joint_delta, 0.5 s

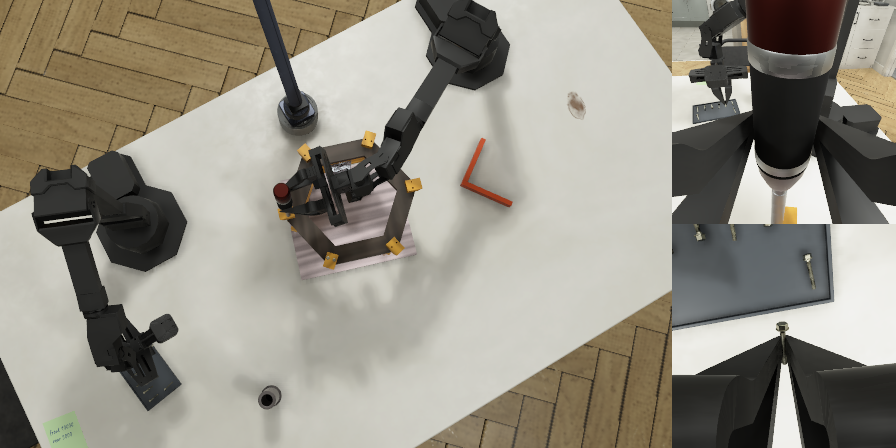R joints -22 -3 125 4 60 -116, 334 -567 67, -2 7 -100, -100 -4 2, 2. L joints 61 27 60 66 45 109, 255 -151 326, -22 -94 -26, -97 23 0, 30. Camera 515 -192 1414, -16 10 -98, 50 87 0

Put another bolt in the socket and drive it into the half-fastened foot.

R577471513642581840498 L500496513511492487495
